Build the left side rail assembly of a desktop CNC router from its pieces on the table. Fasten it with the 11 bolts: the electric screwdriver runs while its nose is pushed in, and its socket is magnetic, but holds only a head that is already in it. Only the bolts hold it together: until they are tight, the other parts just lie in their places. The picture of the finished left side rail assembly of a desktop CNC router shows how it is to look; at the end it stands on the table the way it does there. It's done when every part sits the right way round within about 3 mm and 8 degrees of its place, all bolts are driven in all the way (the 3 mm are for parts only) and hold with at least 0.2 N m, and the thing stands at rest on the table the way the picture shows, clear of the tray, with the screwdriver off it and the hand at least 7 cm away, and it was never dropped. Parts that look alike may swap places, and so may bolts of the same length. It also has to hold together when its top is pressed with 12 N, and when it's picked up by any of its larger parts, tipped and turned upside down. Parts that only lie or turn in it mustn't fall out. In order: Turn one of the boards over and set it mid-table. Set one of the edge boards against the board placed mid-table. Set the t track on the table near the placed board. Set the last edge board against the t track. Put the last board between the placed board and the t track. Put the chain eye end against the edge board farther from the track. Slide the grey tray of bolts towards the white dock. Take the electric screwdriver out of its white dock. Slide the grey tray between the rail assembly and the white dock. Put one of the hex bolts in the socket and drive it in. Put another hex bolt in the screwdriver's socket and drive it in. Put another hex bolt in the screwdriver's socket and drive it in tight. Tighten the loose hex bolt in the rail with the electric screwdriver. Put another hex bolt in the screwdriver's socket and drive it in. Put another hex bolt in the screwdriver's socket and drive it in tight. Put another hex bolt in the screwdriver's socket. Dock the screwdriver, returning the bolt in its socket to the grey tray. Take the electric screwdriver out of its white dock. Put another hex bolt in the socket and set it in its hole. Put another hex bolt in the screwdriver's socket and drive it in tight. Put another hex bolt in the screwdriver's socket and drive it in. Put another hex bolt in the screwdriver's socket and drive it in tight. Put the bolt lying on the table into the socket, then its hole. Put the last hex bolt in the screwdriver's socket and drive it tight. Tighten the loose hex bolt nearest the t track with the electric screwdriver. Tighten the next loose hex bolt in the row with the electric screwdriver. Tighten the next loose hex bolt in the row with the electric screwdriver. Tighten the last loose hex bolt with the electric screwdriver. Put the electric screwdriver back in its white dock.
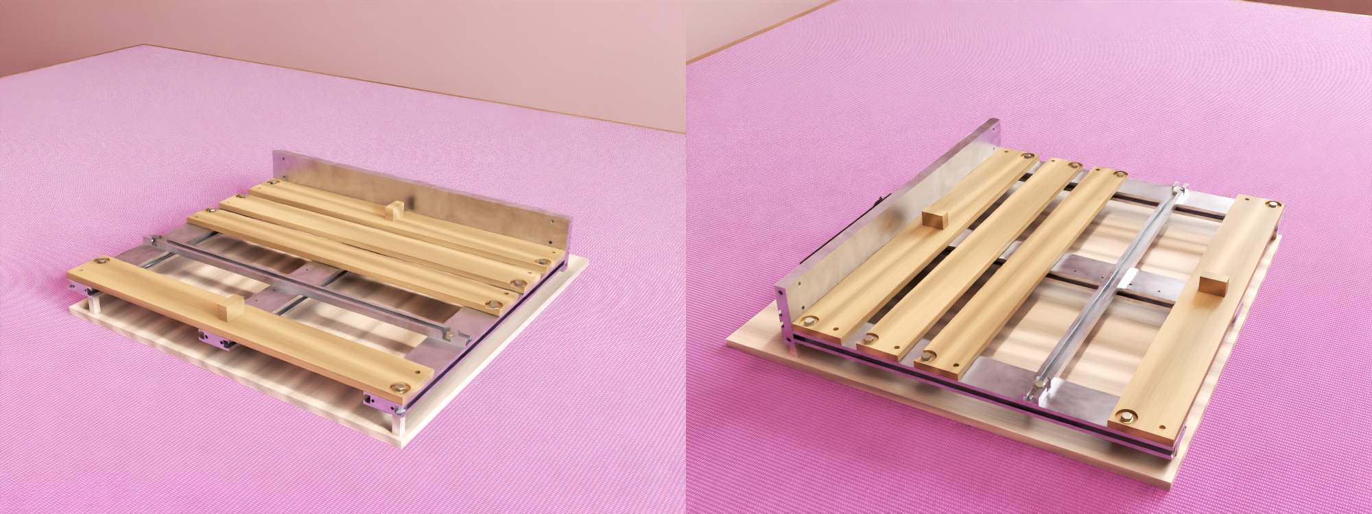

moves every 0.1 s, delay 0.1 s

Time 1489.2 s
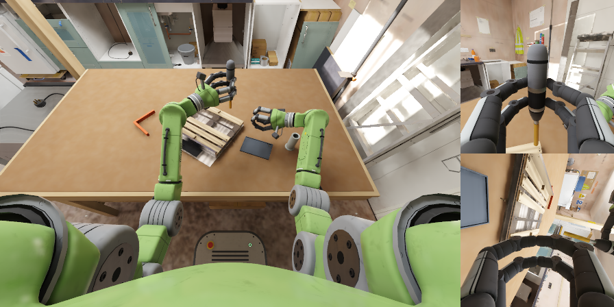C558 R525631379416538539456410493000t518494629i518504629m482507630r482493630e558622281 L497591386572499569569501428023t518519646i518480646m482480646r482519645e451619271 E500558

R509488494543492496500 L546478482501502501500i501545471m501544473r501459476
R510488493544494495500 L547477481501502501500i501545471m501544473r501459476
R511488493545497494500 L545478481500502500500i501545471m501544473r501459476
R511488493545499493500 L543478481500502499500i501545471m501544473r501459476
R511489493542501493500 L538482482500502500500i501545471m501544473r501459476
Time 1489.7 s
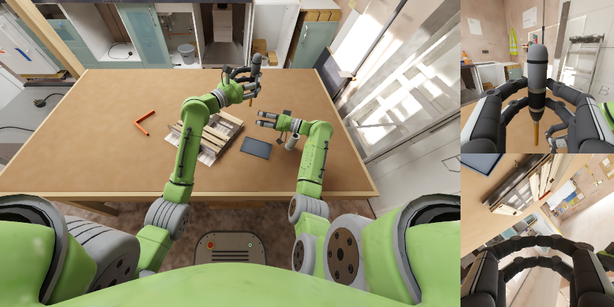C558 R529624377414512549453445431000t518494629i518504629m482507630r482493630e559628275 L520581377574500567567502426023t518519646i518480646m482480646r482519645e457615270 E500558

R511489494538502494500 L531488484500502500500i501545471m501544473r501459476
R509492495528503495500 L519495489i501545471m501544473r501459476
R505495496517502497500 L508498494i501545471m501544473r501459476
R501498497508501499500 L502499497i501545471m501544473r501459476
Li501545471m501544473r501459476
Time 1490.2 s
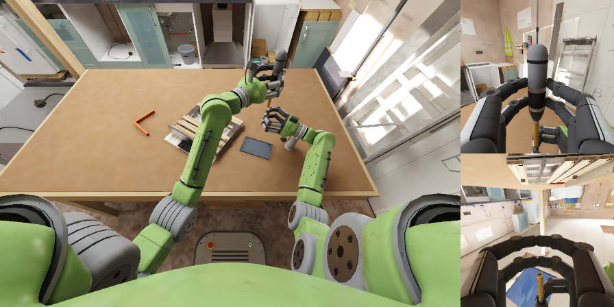C558 R535619374415491552448497415000t518494629i518504629m482507630r482493630e559632271 L535576371576500565565502424023t518519646i518480646m482480646r482519645e461613270 E500558

Li501545471m501544473r501459476
Li501545471m501544473r501459476
Li501545471m501544473r501459476
Li501545471m501544473r501459476
Li501545471m501544473r501459476
Li501545471m501544473r501459476
Li501545471m501544473r501459476
Li501545471m501544473r501459476
Li501545471m501544473r501459476
Li501545471m501544473r501459476
Li501545471m501544473r501459476
Li501545471m501544473r501459476
Li501545470m501544472r501459475
Li501545470m501544472r501459475
Li501545471m501544473r501459476
Li501545471m501544473r501459476
Li501545471m501544473r501459476
Li501545471m501544472r501459476
Li501545471m501544472r501459476
Li501545471m501544473r501459476
Li501545471m501544473r501459476
Li501545471m501544473r501459476
Li501545471m501544472r501459476
Li501545471m501544472r501459476
L499500499i501545471m501544472r501459476
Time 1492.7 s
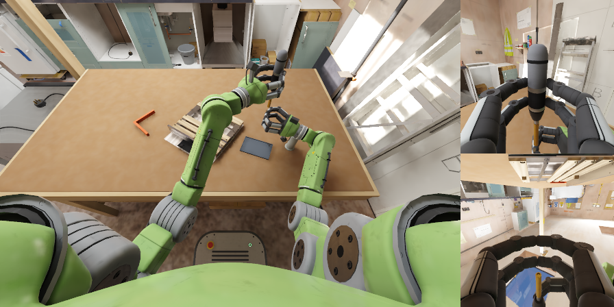C558 R535619374416489553447499415000t518494629i518504629m482507630r482494630e559632271 L535576371576500565565502424023t518519646i518480646m482480646r482519645e461613270 E500558

L498503499i501545471m501544473r501459476
L498506499i501545471m501544473r501459476
L499509500i501545471m501544472r501459476
L501509500i501545471m501544472r501459476
L501507499i501545471m501544472r501459476
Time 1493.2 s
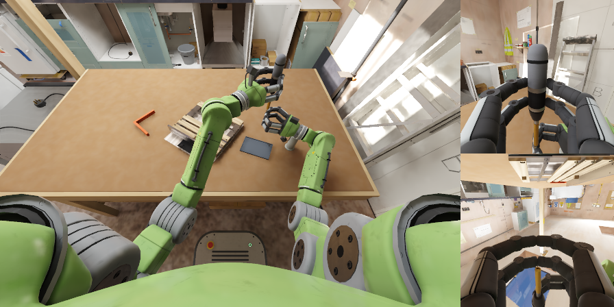C558 R535619374416489553447499415000t518494629i518504629m482507630r482494630e559632271 L535580372576500565565502424023t518519646i518480646m482480646r482519645e461614269 E500558

L500505498i501545471m501544472r501459476
L499505498i501545471m501544472r501459476
L498507498i501545471m501544472r501459476
L498508499i501545471m501544472r501459476
R499497499501500499500 L498506499i501545471m501544472r501459476
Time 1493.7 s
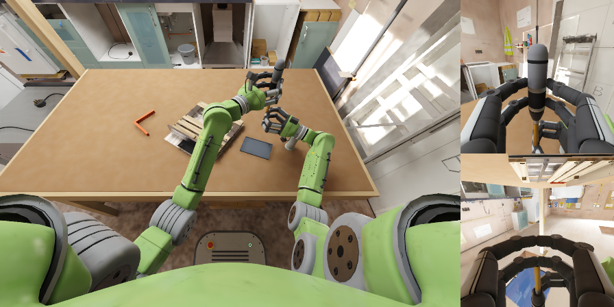C558 R535619374416490553447499415000t518494629i518504629m482507630r482493630e559633271 L535583371576499565565502424023t518519646i518480646m482480646r482519645e460615268 E500558

L499505499i501545471m501544472r501459476
L499504500i501545471m501544472r501459476
Li501545471m501544473r501459476
L498504499i501545471m501544473r501459476
Li501545471m501544473r501459476
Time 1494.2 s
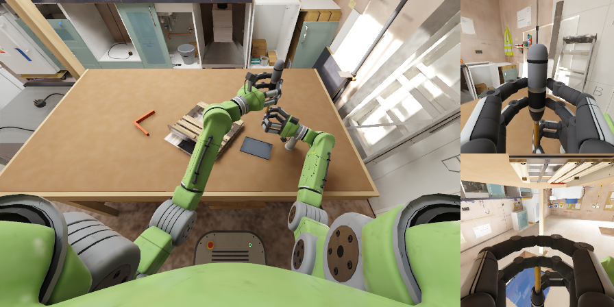C558 R535619374415490552447500415000t518494629i518504629m482507630r482493630e559633271 L535584371576499565565502424023t519519646i518480646m482480646r482519645e460616268 E500558

Li501545471m501544473r501459476
L500503498i501545471m501544473r501459476
L500503497i501545471m501544473r501459476
Rt500506496i500491494m500490494r500510494 L501503497i501545471m501544473r501459476
Li501545471m501544473r501459476
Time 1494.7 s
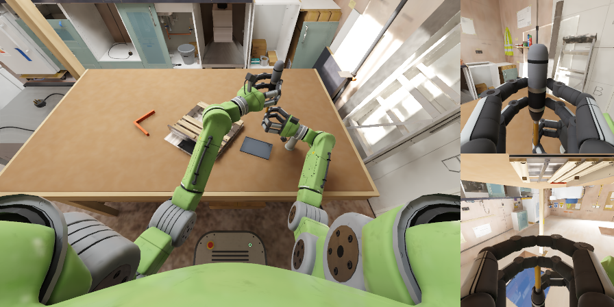C558 R535619374415490552447500415000t518494629i518504629m482506630r482494630e559633271 L534584371576499565565502424023t518519646i518480646m482480646r482519645e460616267 E500558

Ri500490493m500489493r500511493 L500503500i501545471m501544473r501459476
Li501545471m501544473r501459476
L499502500i501545471m501544473r501459476
R499498499500500500500i500490494 L499500499i501545471m501544473r501459476
L499499499i501545471m501544473r501459476
